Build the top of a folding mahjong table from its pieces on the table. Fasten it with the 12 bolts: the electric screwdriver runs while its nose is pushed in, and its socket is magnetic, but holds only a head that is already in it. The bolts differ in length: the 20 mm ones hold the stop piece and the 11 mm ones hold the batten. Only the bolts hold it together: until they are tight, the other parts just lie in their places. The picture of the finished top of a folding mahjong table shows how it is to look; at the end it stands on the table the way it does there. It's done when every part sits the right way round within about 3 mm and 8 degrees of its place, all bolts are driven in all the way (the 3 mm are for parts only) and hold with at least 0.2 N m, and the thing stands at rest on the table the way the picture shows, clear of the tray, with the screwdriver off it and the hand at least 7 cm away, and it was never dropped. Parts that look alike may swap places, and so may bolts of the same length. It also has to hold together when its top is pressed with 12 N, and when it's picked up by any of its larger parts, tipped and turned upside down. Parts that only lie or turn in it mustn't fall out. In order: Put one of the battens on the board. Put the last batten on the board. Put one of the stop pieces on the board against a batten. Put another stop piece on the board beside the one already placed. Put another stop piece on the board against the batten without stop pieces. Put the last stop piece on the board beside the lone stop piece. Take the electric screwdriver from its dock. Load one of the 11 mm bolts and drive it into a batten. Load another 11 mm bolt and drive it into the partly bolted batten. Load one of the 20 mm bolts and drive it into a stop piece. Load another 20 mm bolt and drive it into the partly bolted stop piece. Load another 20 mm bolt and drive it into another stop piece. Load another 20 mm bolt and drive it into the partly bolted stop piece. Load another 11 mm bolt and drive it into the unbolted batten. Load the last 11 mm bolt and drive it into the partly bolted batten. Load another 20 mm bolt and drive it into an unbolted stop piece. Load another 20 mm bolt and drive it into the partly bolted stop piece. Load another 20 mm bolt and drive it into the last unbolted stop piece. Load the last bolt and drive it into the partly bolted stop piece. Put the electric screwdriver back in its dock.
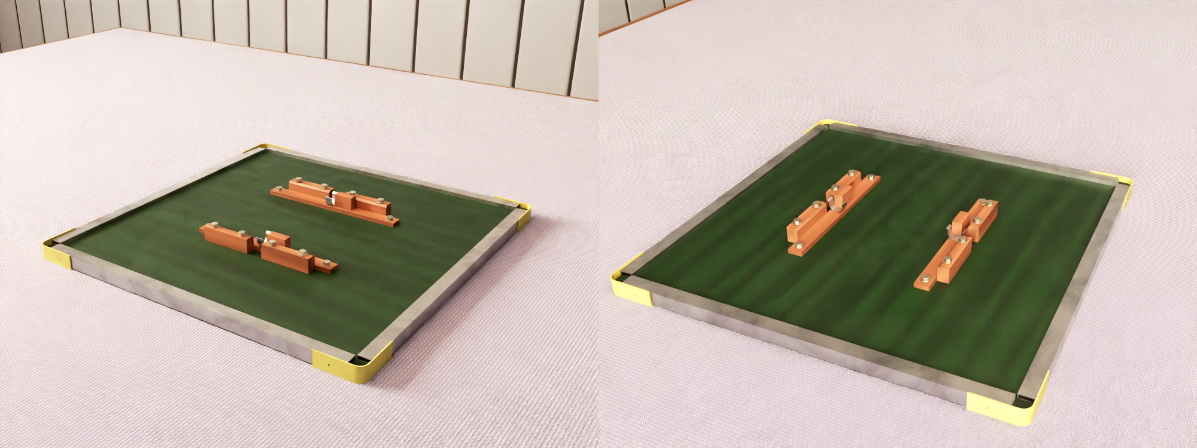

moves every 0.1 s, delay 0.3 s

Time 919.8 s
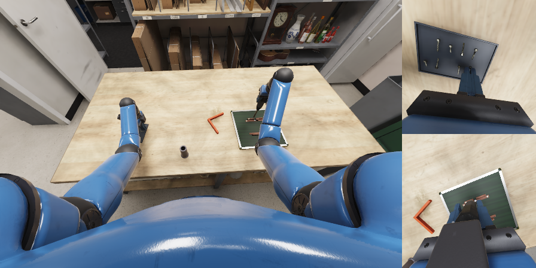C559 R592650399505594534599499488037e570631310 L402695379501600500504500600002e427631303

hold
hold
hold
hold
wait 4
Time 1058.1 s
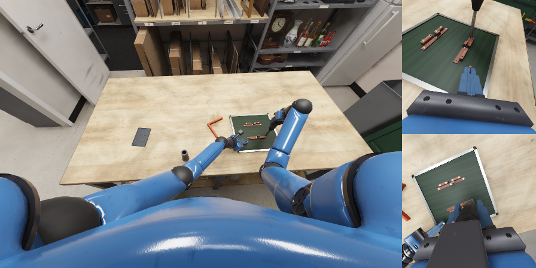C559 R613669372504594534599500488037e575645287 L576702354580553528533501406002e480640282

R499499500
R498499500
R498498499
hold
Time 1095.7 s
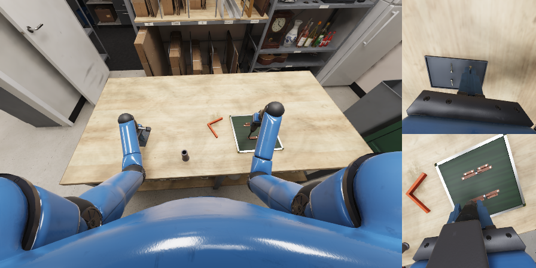C559 R583670369504594534599500488037e562650280 L402704362498600506480505402002e430644285

R500504500 L551490502515501494500
R500504500 L552490502514501492500
L553490501513501491500
L553489501512502491500
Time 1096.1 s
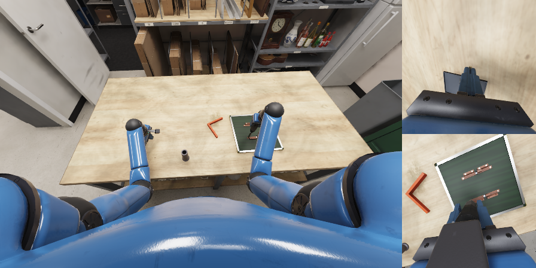C559 R583671369504594534599500488037e562650280 L421698363502596529481529406002e439651271

R500504500 L552489501510502490500
L552489500509502488500
L553489499508503487500
L553489498507503487500
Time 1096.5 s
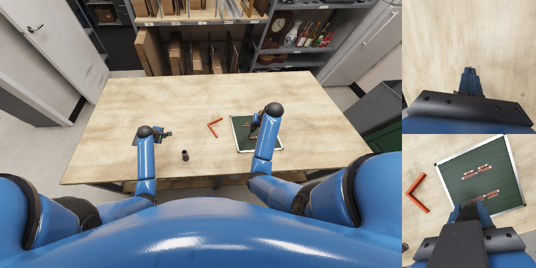C559 R583671369505594534599499488037e562650280 L444693363515587546484548414002e444655259

L552489498505502487500
L552489499504502486500
L552491498503503486500
L552494497501503486500
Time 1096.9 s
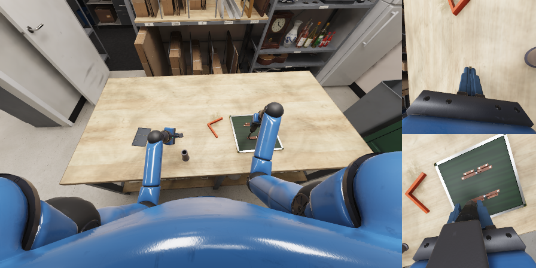C559 R583671370505594534599499488037e562650280 L467688362532577555492560420002e446655252

R500504500 L552499497499503486500
L552504498497502486500
L552508498495502486500
L552509497494502487500
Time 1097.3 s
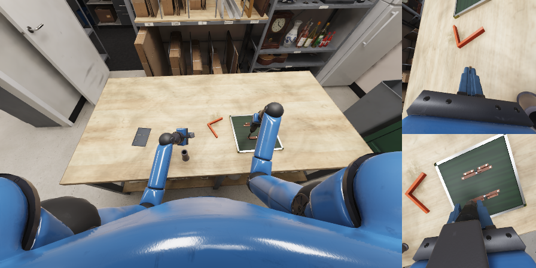C559 R583671370505594534599499488037e562650280 L487685361547568556500563423002e447656250

L552510497493501488500
L551510497492501488500
R500504500 L550510497491501488500
L550511496490500489500
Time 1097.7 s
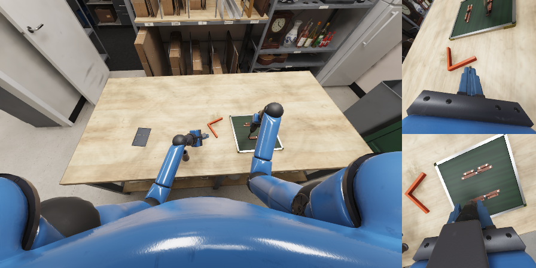C559 R583671370505594534599499488037e562650280 L514688359563560550512556418002e450655254

L550510496489499490500
L550509497488499490500
L551509497488498491500
R500504500 L551510497488497493500
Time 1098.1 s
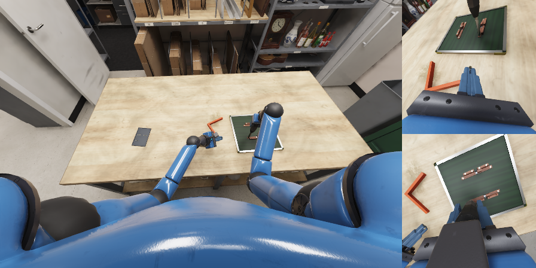C559 R583671370505594534599499488037e562650280 L533692358572555542519543412002e455654262

L550510497487497494500
L548510497486497495500
L540511498487497497500
L531512498490497498500
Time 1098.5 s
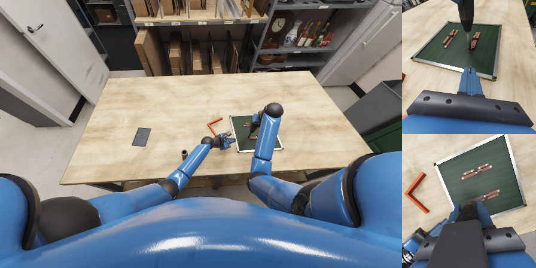C559 R583672370505594534599499488037e562650279 L556696356578552535527523406002e465649271

L520512499494498499500
L510511500497499500500
L503507501
R500503500 L501505500499500500500
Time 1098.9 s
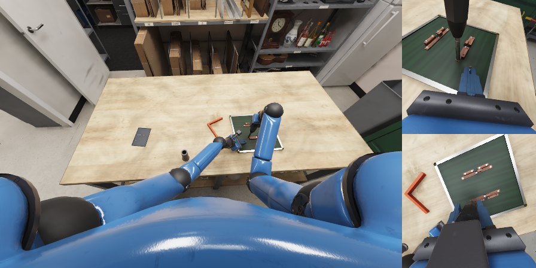C559 R583672369504594534599500488037e562650279 L575702354580553529532503405002e478642281

L500504501
L500504501
L500504500500500501500
L499505500
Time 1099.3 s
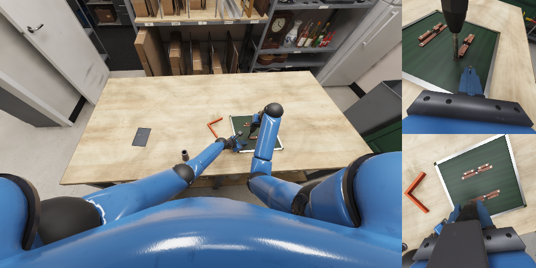C559 R583672370504594534599499489037e562650279 L576705354580553528533501406002e482638284

R500501500 L499506500
R500498500
hold
R500499501
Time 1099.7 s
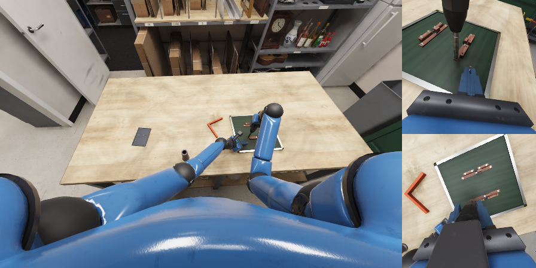C559 R583672370505594534599499488037e562650280 L577705355580553528533501406002e483637286

hold
hold
hold
hold
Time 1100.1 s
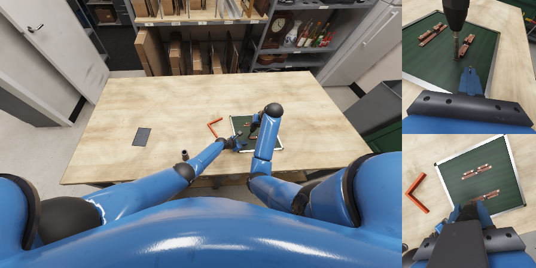C559 R583671370505594534599499488037e562650280 L577705355580553528533501406002e483637286

hold
hold
hold
hold
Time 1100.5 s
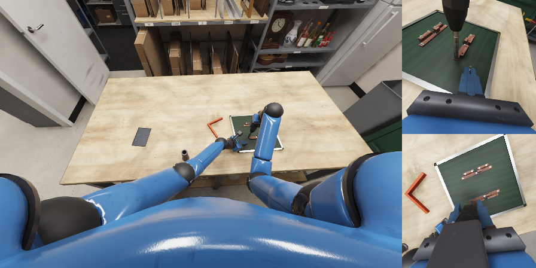C559 R583671370505594534599499488037e562650280 L577705355580553528533501406002e483637286

hold
hold
hold
hold
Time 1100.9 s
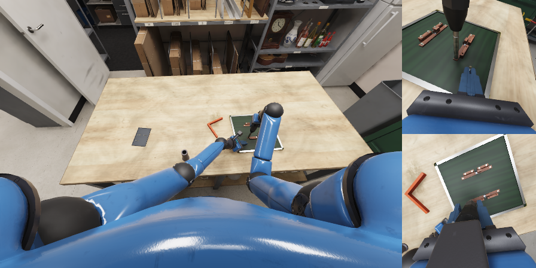C559 R583671370505594534599499488037e562650280 L577705355580553528533501406002e483637286

hold
hold
hold
hold
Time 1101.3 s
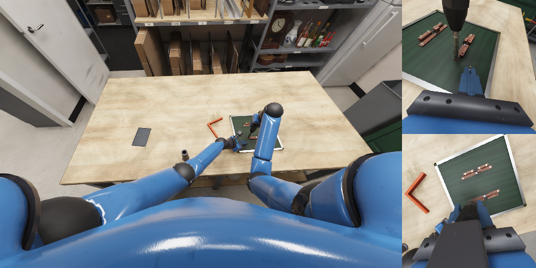C559 R583671370505594534599499488037e562650280 L577705355580553528533501406002e483637286

hold
hold
hold
hold
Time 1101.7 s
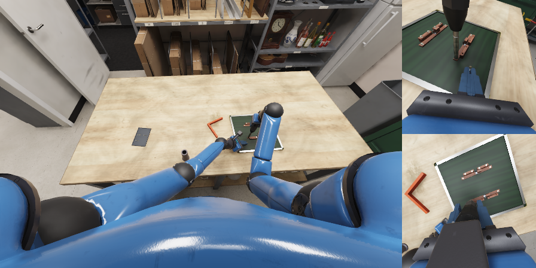C559 R583671370505594534599499488037e562650280 L577705355580553528533501406002e483637286

hold
hold
hold
hold
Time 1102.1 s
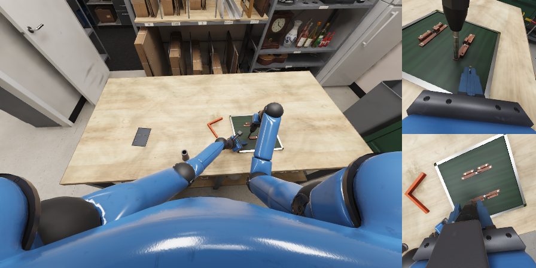C559 R583671370505594534599499488037e562650280 L577705355580553528533501406002e483637286

hold
hold
hold
hold
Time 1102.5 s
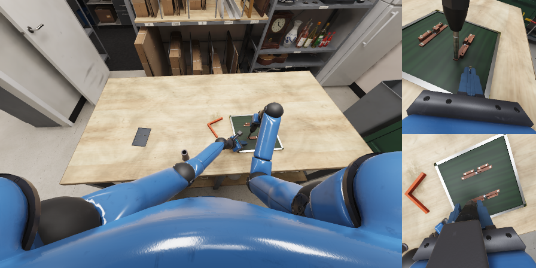C559 R583671370505594534599499488037e562650280 L577705355580553528533501406002e483637286

hold
hold
hold
hold
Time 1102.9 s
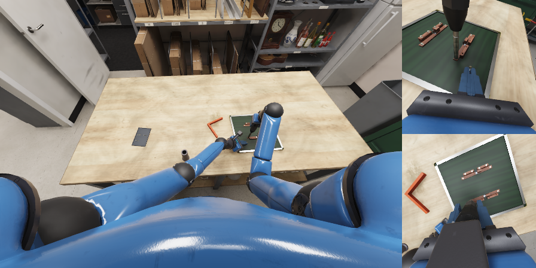C559 R583671370505594534599499488037e562650280 L577705355580553528533501406002e483637286

hold
hold
hold
hold
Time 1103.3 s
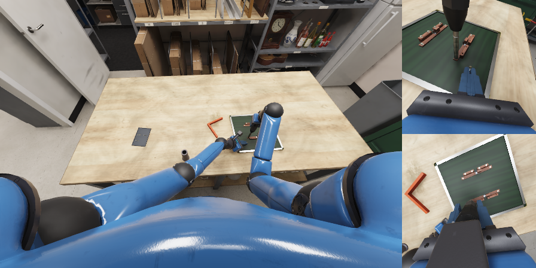C559 R583671370505594534599499488037e562650280 L577705355580553528533501406002e483637286

hold
hold
hold
hold
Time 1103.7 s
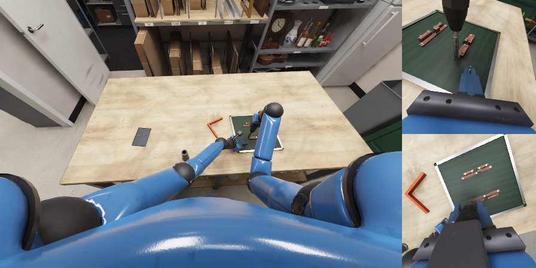C559 R583671370505594534599499488037e562650280 L577705355580553528533501406002e483637286

hold
R500498500
R500495500
R500490500
R500485500
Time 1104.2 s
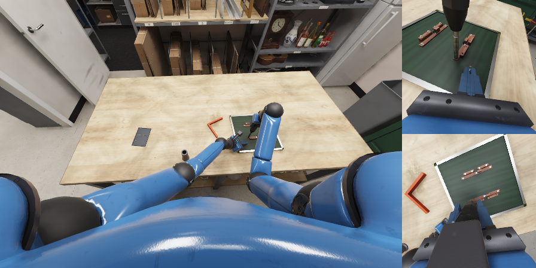C559 R583671370505594534599499488037e562650280 L577705355580553528533501406002e483637286

R497481502 L499503500
R492477506 L498499501500500501500
R482477512 L492493504500499499500
R472480517 L483486508501499497500
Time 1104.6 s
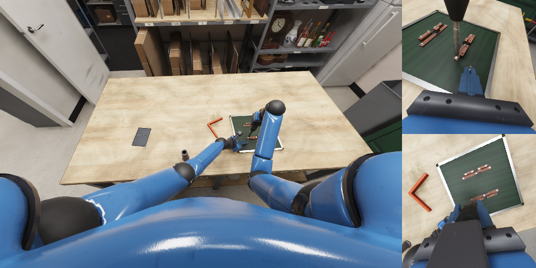C559 R583666369504594534599500488037e562650281 L577705355580553528533501406002e483637286

R464482521 L472483512502498495500
R460482523 L464483516502497493500
R460483523 L459484520503497493500
R461484524 L457485522503497493500
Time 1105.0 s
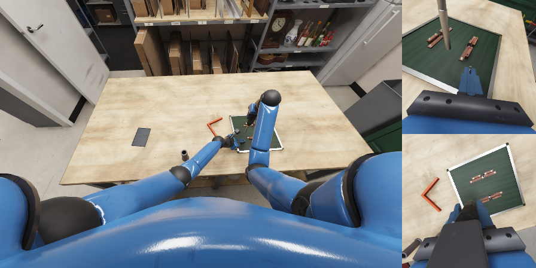C559 R573657375504594534599500488037e560647288 L571701357581551530534501406002e478640282

R462484524 L457486522502497493500
R462483523 L457486522503497493500
R460482519 L457485521503496493500
R458482514 L457485520503496493500
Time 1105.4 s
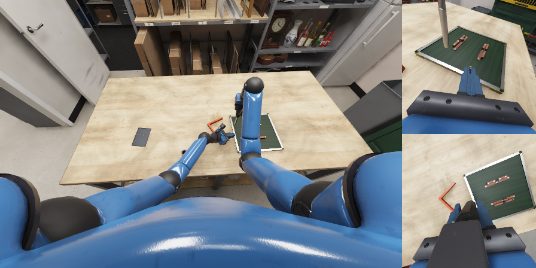C559 R555650386505594534599499488037e555641299 L553694366584541535539500408002e467646279

R457481507 L456485521504496493500
R457481502 L456486521504496493500
R456481501 L456486521504496493500
R456481501 L456485522504496494500
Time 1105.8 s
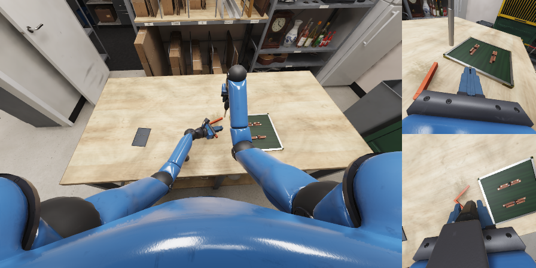C559 R537643394505594534599499488037e546634308 L533688376586530542544500410002e459648279

R456480500 L456485522504496494500
R458482500 L457486521504496493500
R461485501 L461487519504496494500
R464489503 L467488516504496495500
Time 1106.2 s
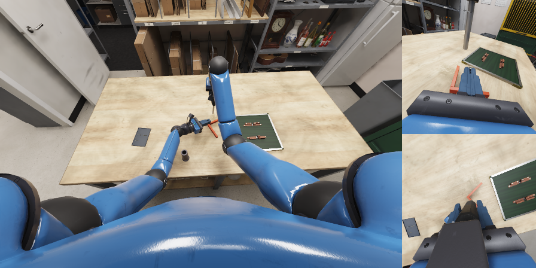C559 R518635395505594534599499488037e536628312 L513682386585519548549500413002e452647281

R470494505 L477491512503497497500
R476498505 L487495507501498498500
R484500504 L495497503
R490499503
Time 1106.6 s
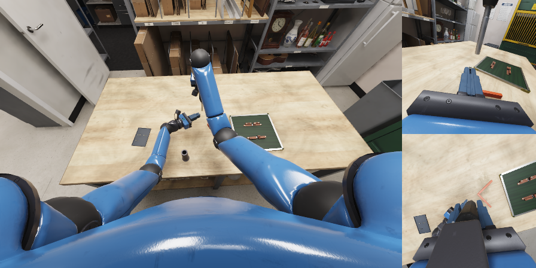C559 R501630396505594534599499488037e526621315 L497676394584508554554501416002e447645287

hold
hold
hold
hold
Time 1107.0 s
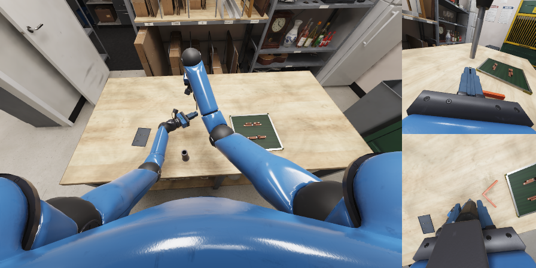C559 R494631398505594534599499488037e522617316 L495675395583507555555500417002e446644288

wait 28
R499500499
R499505498
R500510497
R500509498
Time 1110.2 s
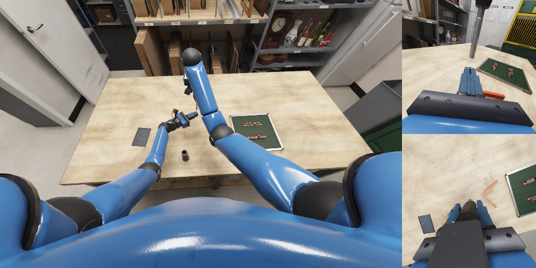C559 R494631398504594534599500488037e522617316 L495676395583507555555500417002e446644288

R500505499 L500499499
R500502499
R500501499
R500500501
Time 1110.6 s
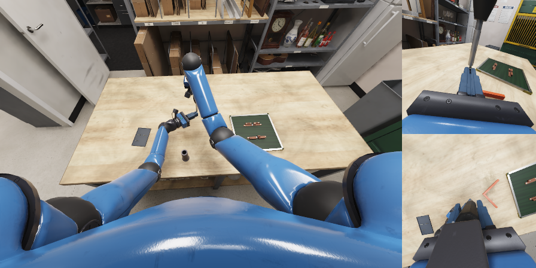C559 R494635398504594534599500488037e522619315 L495675395583507555555500417002e446644288

R499500501
R498499499
R498499497
R500499497
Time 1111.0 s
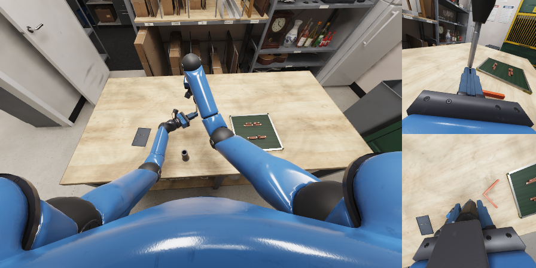C559 R494636398504594534599499488037e522619315 L495676395583507555555500417002e446644288

R502499497
R504500499
R503500501
R500500502 L500498500501500499500
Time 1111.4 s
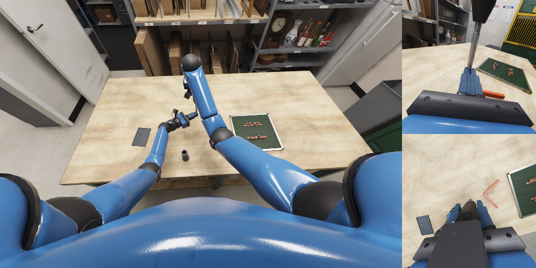C559 R493636398504594534599500488037e522620315 L495676395583507555555500417002e446644288

R499500502
R499501500
R499502498
R500504498
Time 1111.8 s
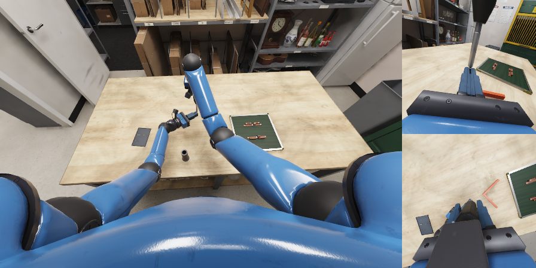C559 R494636398504594534599500488037e522619315 L495676395583507555555500417002e446644288

R500505498
R500504499
hold
hold
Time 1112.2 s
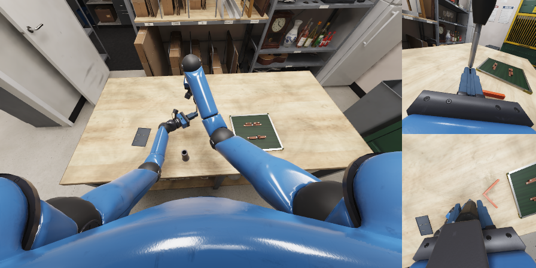C559 R494636398505594534599499488037e522620315 L495676395583507555555501417002e446644288

hold
hold
R500501499
R500499499
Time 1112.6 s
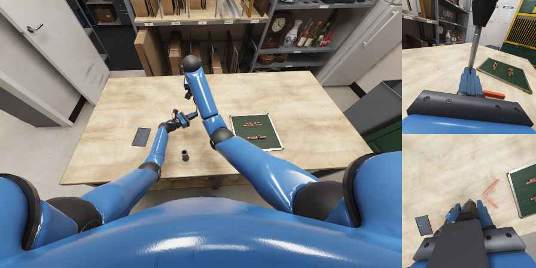C559 R494637398505594534599499488037e522620314 L495676395583507555555500417002e446644288

R500498500
R500499500
hold
R500500499
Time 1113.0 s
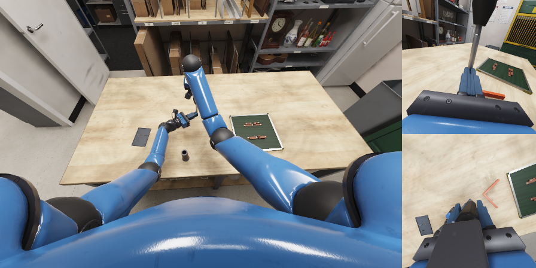C559 R494636398505594534599499488037e522620314 L495676395583507555555501417001e446644288

hold
hold
hold
hold
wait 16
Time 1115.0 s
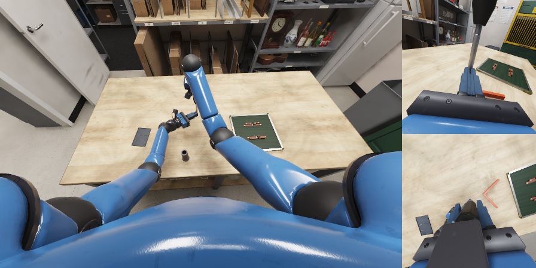C559 R494636398505594534599499488037e522620315 L495676395583507555555500417001e446644288

L500499499500500500514
L500499499500500500512
hold
hold
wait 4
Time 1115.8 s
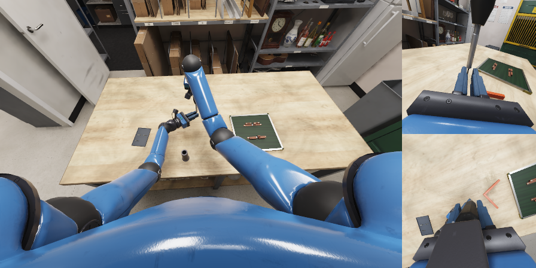C559 R494636398504594535599500488037e522620314 L495676395583507555555500417013e446644288

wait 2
R501497499 L498499499
R501495499 L496498497
R506493498 L491500494501500502500
R515493496 L483502491502500504500
R526498495 L473504490503500508495
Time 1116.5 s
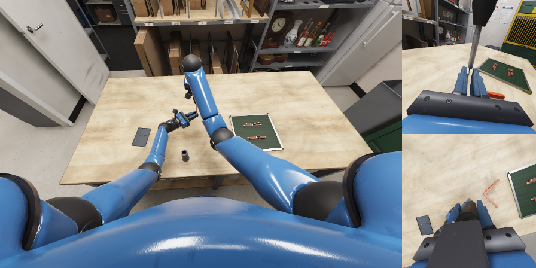C559 R494636398504594534599500488037e522620314 L494675395583507555555501417013e446644288

R536504494 L464507490505500514500
R543508493 L457510491506500519500
R546510492 L453512492506500523500
R546510491 L451513493505501525500
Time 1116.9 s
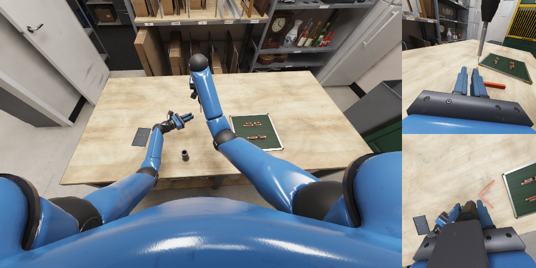C559 R503635396504594534599500489037e526622314 L485677392582513556555509417013e444647283

R545511491 L450513493504501526500
R545511491 L449513493502500526500
R545510491 L448514493500500526500
R545510490 L448514493498500526500
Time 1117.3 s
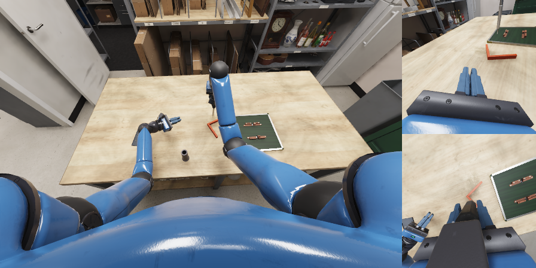C559 R520640393504594534599500489037e536630310 L466682389575533557548532418006e438648278

R544510487 L448513493496500525500
R544510485 L447513492494501525500
R543509483 L447513492492501524500
R543509482 L447512492490500523500
